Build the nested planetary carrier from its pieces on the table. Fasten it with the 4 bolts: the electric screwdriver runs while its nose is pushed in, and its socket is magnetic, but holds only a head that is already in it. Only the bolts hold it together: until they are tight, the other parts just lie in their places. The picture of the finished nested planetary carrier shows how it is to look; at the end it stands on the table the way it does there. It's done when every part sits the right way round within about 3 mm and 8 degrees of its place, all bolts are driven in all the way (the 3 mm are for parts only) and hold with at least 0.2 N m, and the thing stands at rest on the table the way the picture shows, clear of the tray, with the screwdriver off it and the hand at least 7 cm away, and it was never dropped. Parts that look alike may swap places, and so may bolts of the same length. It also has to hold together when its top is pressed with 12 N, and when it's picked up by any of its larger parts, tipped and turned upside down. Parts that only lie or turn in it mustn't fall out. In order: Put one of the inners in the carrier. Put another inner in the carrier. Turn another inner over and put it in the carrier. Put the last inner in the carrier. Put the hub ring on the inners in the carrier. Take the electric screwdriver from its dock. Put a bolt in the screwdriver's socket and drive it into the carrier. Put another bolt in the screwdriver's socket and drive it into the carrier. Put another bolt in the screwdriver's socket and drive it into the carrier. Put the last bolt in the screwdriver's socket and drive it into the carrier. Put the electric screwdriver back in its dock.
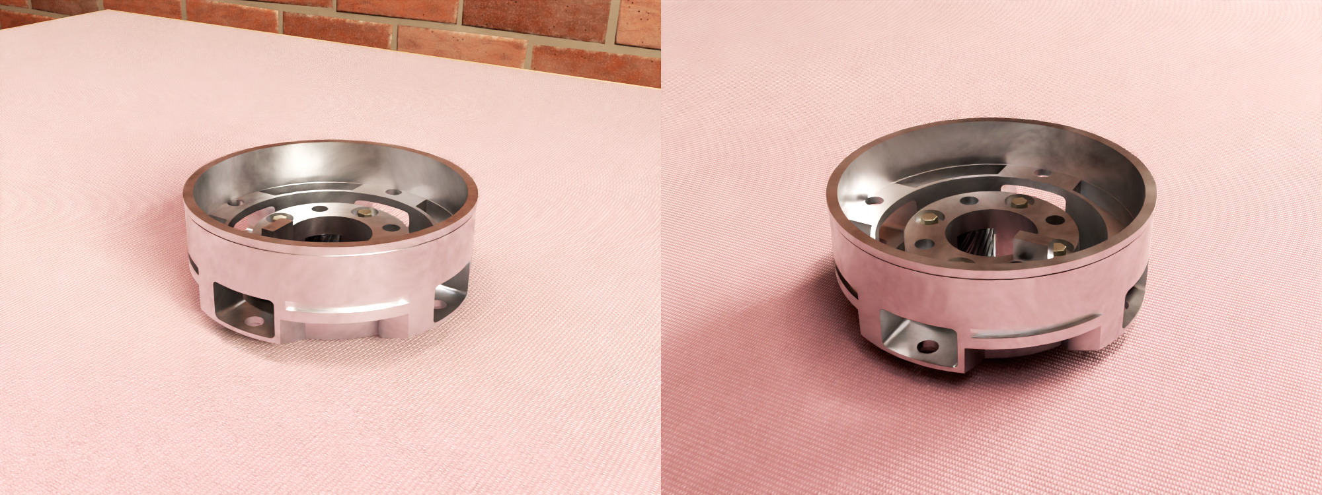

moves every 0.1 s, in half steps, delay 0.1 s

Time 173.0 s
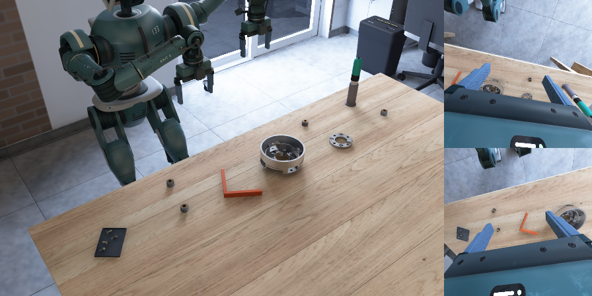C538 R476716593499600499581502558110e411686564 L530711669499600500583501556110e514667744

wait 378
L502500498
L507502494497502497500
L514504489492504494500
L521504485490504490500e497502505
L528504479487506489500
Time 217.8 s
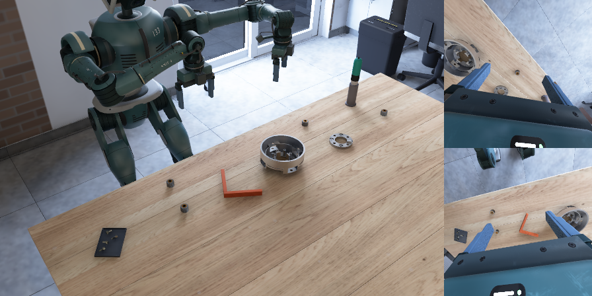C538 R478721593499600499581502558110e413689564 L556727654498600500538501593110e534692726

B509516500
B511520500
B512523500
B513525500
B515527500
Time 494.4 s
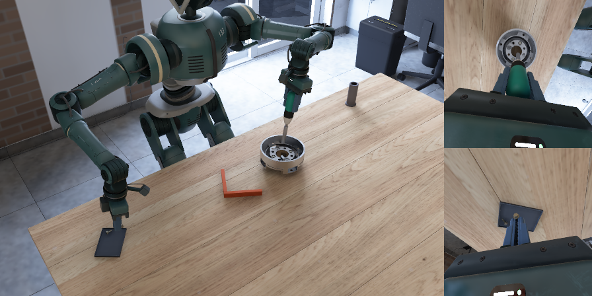C538 R420771500492600496541499409004e376699558 L557724593483598494444496583034e591693661

R580480574508502482500e491482506 L458476485492500537500
R581480570506504482500 L461472482491500535500
R582492574508504482500 L462480488493500530500
R584490571506504480500 L472480492491500525500
R587494575506504480500 L483488496496500517500
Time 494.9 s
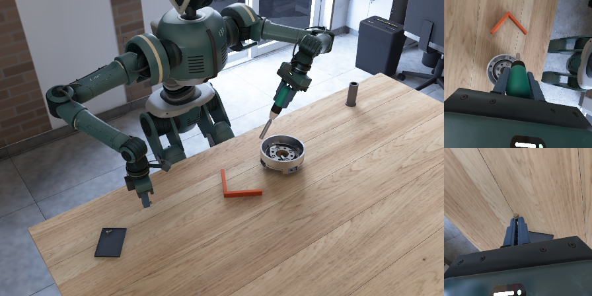C538 R442767519508600502537499407004e375697559 L547719589456589487447486584034e591698662

R584496573506504482500 L491492496498500511500
R584496573508504482500 L493496497499500504500
R582496574508504482500
R585496575506504482500
R584496573506504482500
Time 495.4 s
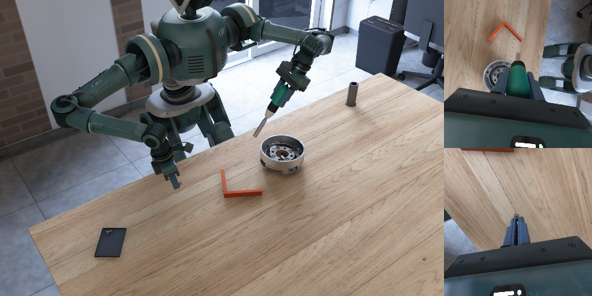C538 R462766537522597507534499406004e377704558 L546718589452587486448485584034e591699662

R584496573508504482500 L500498500
R582496574508504482500
R583496576508502482500
R580496574506502482500
R580496574506504482500
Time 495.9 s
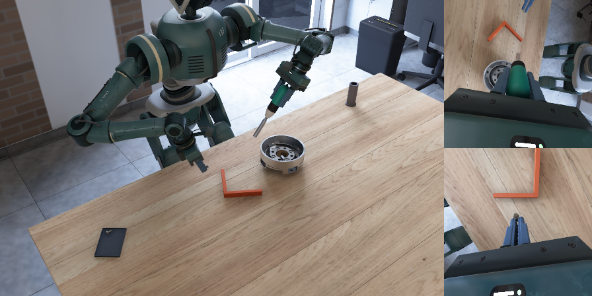C538 R484765557538592512531500405004e387722556 L546718589452587486448485584034e591698662

R582496572508504482500e563564496
R581494568507502484500 Le503494503
R580494562507502486500e577558503
R574494553506502488500
R567498542503502493500
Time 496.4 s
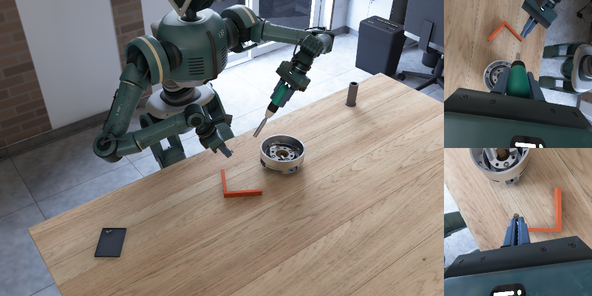C538 R505763575551585517528502404004e405739555 L546718589452587486448485584034e591697662

R556500528501502496500
R542500515
R527500508
R515500505
hold
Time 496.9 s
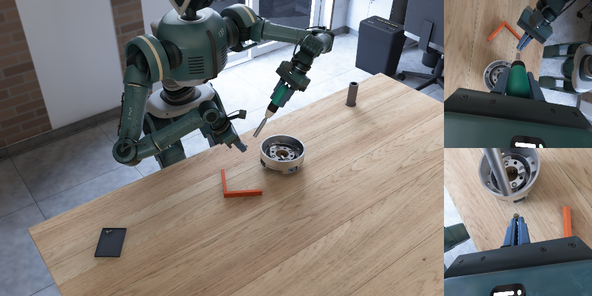C538 R517763580553583517527502404004e420746557 L546718589452587486448485584034e591697662

hold
hold
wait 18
L496506499
L489514496
L480524492
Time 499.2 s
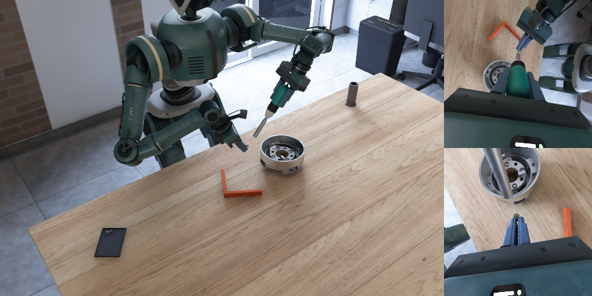C538 R518763580553583517527502404004e420746557 L545719589452587486448485584034e591697662

L475528491
L478528493
L485520495
R500498500 L491512498
L496506499
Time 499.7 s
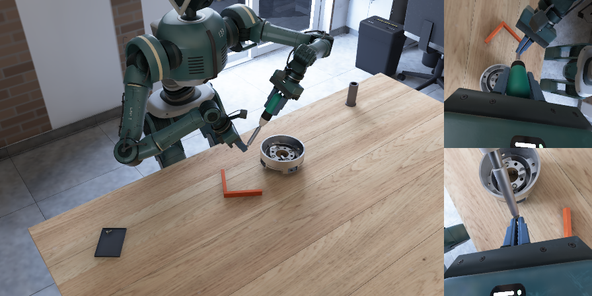C538 R518763580553583517527502404004e420746557 L540726587452587486448485584034e590701660

hold
hold
hold
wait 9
L498500500504492501500
L500500500509482504500
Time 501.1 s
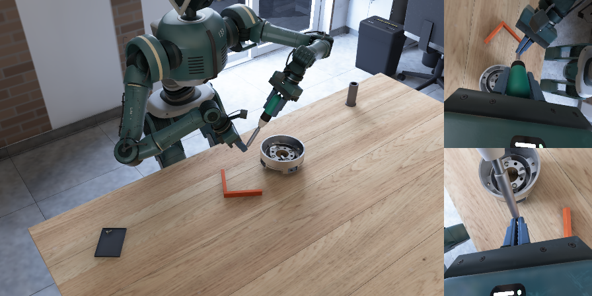C538 R517763580553583517527502404004e420746557 L540727587452587486448484584034e590701660

L500500500522460507500
L500500498537434510500
L498502500546416512500
L498502500550408513500
L498502500550410513500
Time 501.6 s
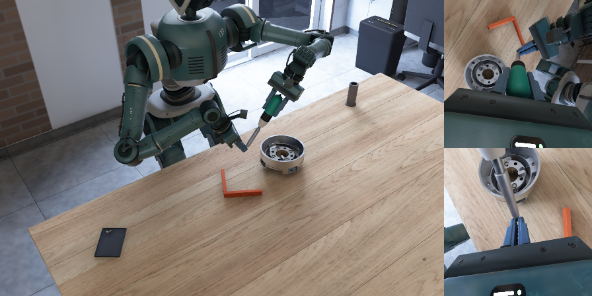C538 R517763580553583516527502404004e420746557 L539727588452587486420463547034e591699661

L498500498548414512500
L500498500533438509500
L500500502515470505500
L500498502
hold
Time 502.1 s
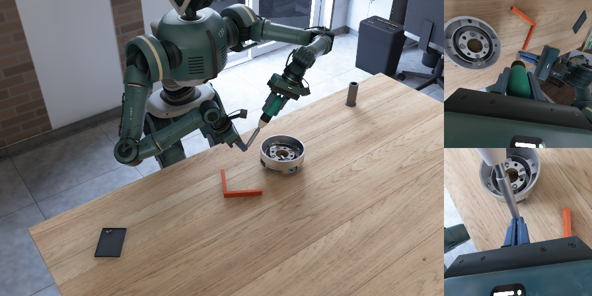C538 R518763580553583517527502404004e420746557 L538727589453587486415451479034e591697662

hold
hold
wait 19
R500500500500500500515
R500502500
hold
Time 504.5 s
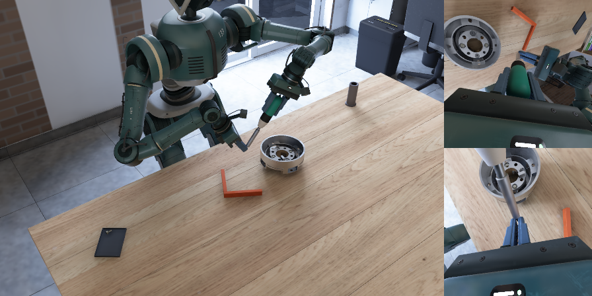C538 R518763580553583517527502404013e420746557 L538727589453587486415451479034e591696662

hold
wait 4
L500496500
R498496500 L504492501
R494490499 L509486502
R485482495500502502500 L513482501501500496500
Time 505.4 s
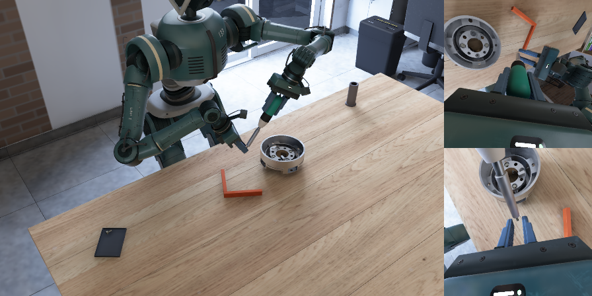C538 R518763580553583517527502404019e420746557 L538726589453587486415451479034e591696662

R477478489502504502493 L518482500502500491500
R463478480507512505500 L523484495505500485500
R448482471514522509500 L529486493505500478500
R433488460521532512500 L533490491508500472500
R423498450526542515500 L537496490509500467500
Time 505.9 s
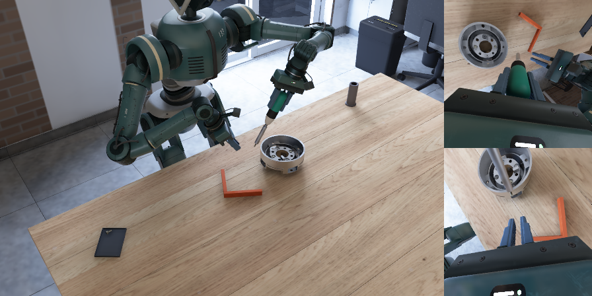C538 R508757575551584516515510402012e409740555 L545722588465593490409464478034e590689658

R415506443529550518500 L536498488509502465500
R412512438532554522500 L537500490509502465500
R412512438530556522500 L533506491507500470500
R410512436529556520500 L529514493505500476500
R408512437527558520500 L521524495504500483500
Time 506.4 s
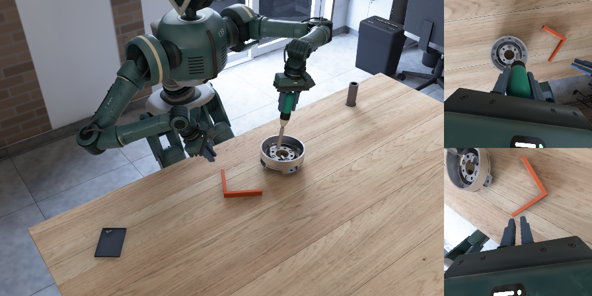C538 R485759560544588517466534412012e386726558 L553723585494600498403494477034e586683652

R408514437527558520500e433416519 L514532497504500489500
R417512443523554519500 L505532497503500493500
R429510450519546518500 L502524498
R439506458516538515500e476452512 L498518500
R434506455516542515500e480508527 L498516500
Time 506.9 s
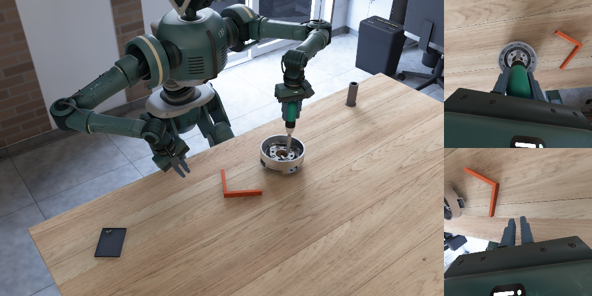C538 R465762546538591517427540444012e374707561 L556729584502600500403502477034e586685650

R420510446519552518500 L500512500
R408512439519558520500 L500506500
R406512437519560522500
R406512437519562522500
R408514437517562523500
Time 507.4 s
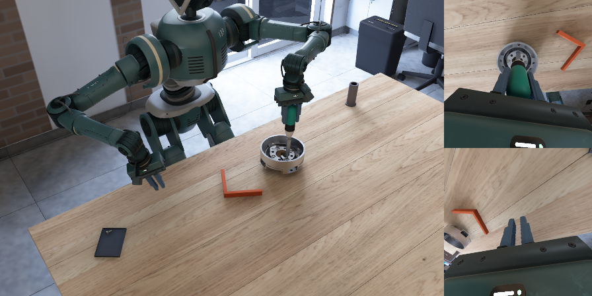C538 R444764532531594516406533491012e369713569 L556733584502600500403502477034e586686650

R408514437516562523500
R408512437514562524500
R413514442513558522500
R425520449511550520500
R442528460508540517500
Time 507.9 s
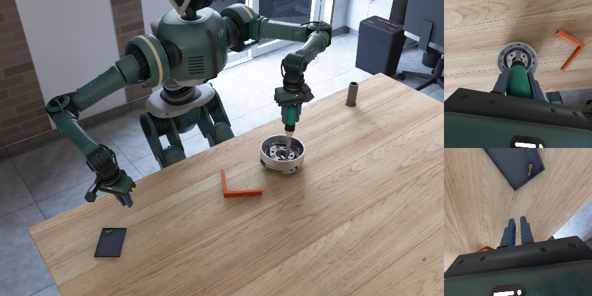C538 R420768516521596516412512547012e369712569 L556733584502600500403502477034e586686650

R460536470505528511500
R475540481501518506500
R488538491501508504500
R495532497e504488491
R500520498
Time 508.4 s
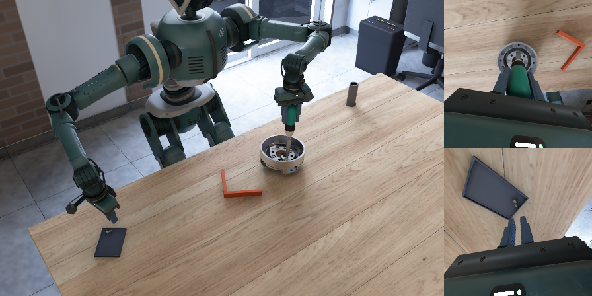C538 R411778509516597516425501566012e371707565 L556733584502600500403502477034e586686650

R498512500
R500504500
hold
hold
hold
hold
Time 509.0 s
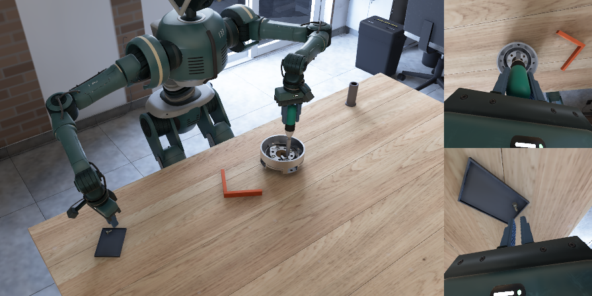C538 R411780509516597516425501566012e371706564 L556733584502600500403502477034e586686650

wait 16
L500502500
L500508502
L498510502
L498508500
L500506500
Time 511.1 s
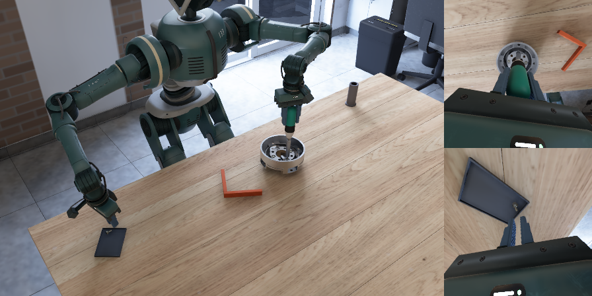C538 R411780509516597516425501566012e371706564 L556734585502600500403502477034e586687651

L500506500
hold
hold
hold
hold
L500498500
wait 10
L500504500
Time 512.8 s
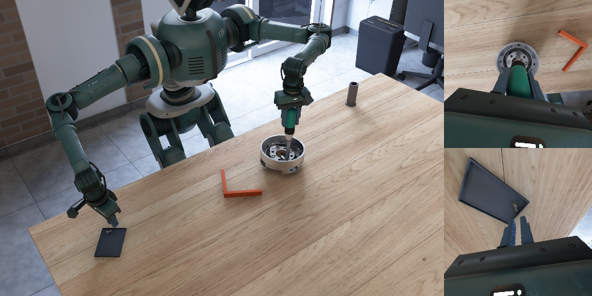C538 R411780509516597516425501566012e371706564 L556736585502600500403502477034e586688651

L500510500
L500512500
L500512500
L500512500
L500514500
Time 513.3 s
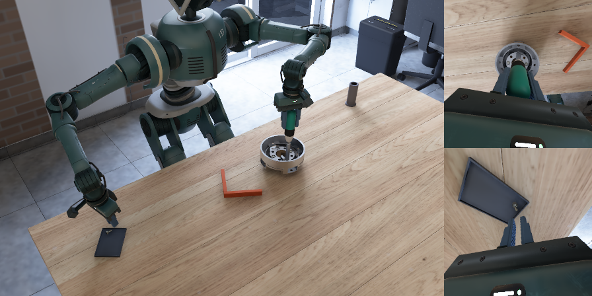C538 R411780509516597516425502566012e371706564 L556738585502600500403502477034e586689650

L500512500
L500512502
L500512502
L500514500
L500514500
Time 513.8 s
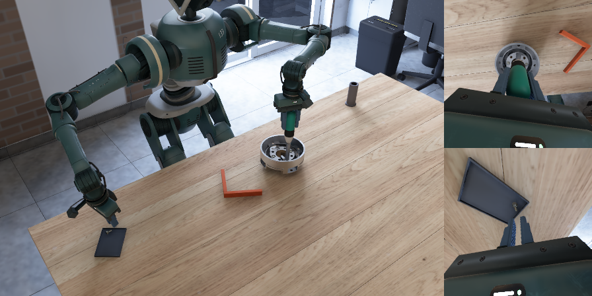C538 R411780509516597516425502566012e371706564 L556739585502600500403502477034e586690650

L500514500
L500516500
hold
hold
hold
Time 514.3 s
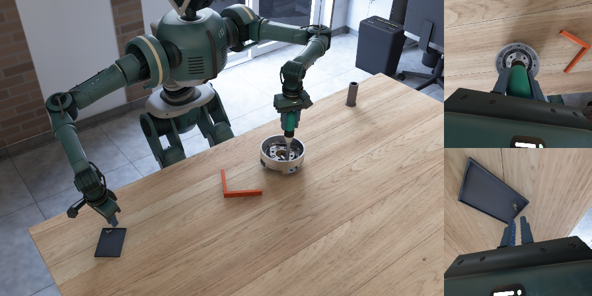C538 R411780509516597516425502566012e371706564 L556739585502600500403502477034e586690650

L500516502
hold
hold
hold
L500516500
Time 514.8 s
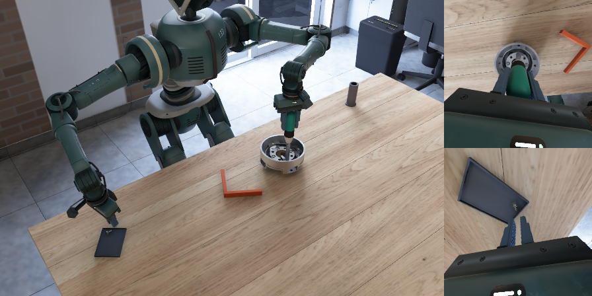C538 R411780509516597516425502566012e371706564 L556739585502600500403502477034e586690651

hold
L500516500
hold
hold
L500516500
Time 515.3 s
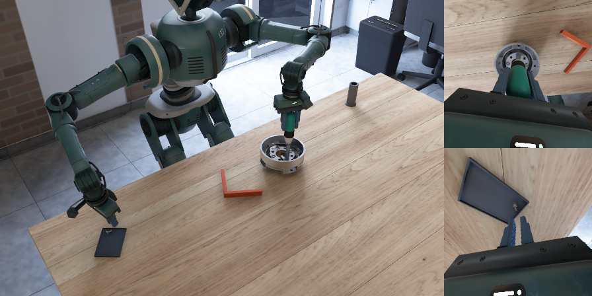C538 R411780509516597516425502566012e371706564 L556740585502600500403502477034e586690650

hold
L500516500
hold
L500516502
hold
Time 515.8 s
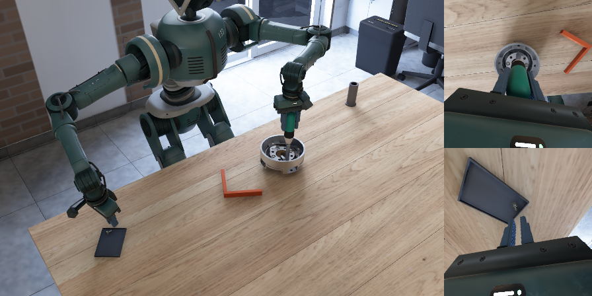C538 R411780509516597516425502566012e371706564 L556740585502600500403502477034e586690650

L500516500
L500516500
hold
hold
hold
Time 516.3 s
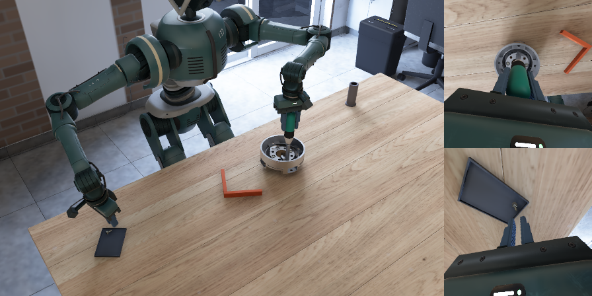C538 R410780509516597516425502566012e371706564 L556740585502600500403502477035e586690650

hold
hold
Le500548500
hold
hold
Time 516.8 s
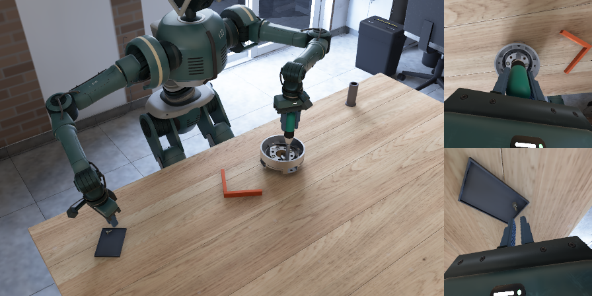C538 R410780509516597516425502566012e371707564 L556740585502600500403502477035e586693650

hold
L500518500
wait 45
R500502498500496500500
R499504496500492500500
R497506495500488500500
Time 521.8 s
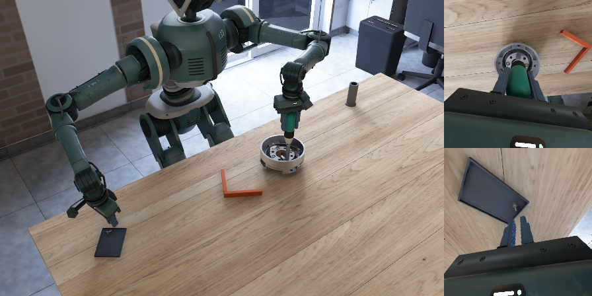C538 R410780509516597516424502565012e371707564 L556740585502600500403502477035e586695650

R494508493500484500500
R492510494500482500500
R494510493500482500500
R495510495500482500500
R497510495500488500500
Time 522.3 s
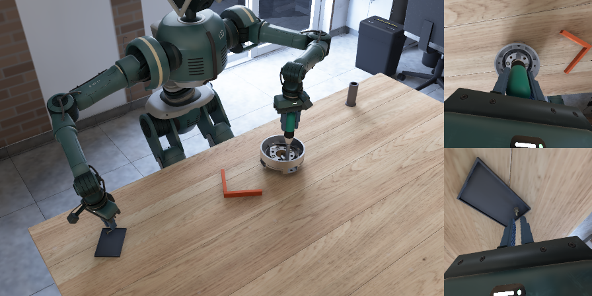C538 R409782508514597518416502554012e373706562 L556740585502600500403502477035e586695650

R500512498500494500500
R500512500
R500512498
R500510498
R502508498
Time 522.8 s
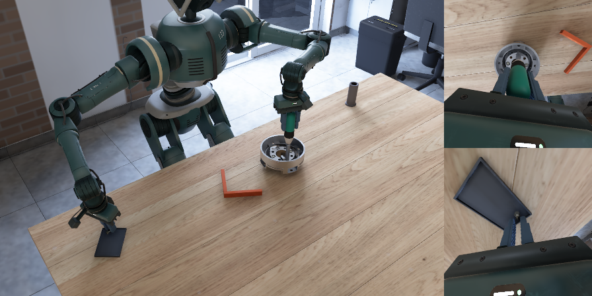C538 R408784507513597519413502549012e374710562 L556740585502600500403502477035e586695650

hold
hold
hold
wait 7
R500502500500500500488
hold
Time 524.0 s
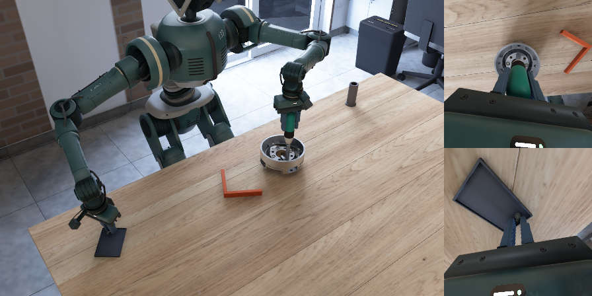C538 R408785507512597519413502549008e374711562 L556740585502600500403502477035e586695650

hold
hold
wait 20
R502498500 L500514500
R502490500 L500510500
R509480502500494498500 L500500500
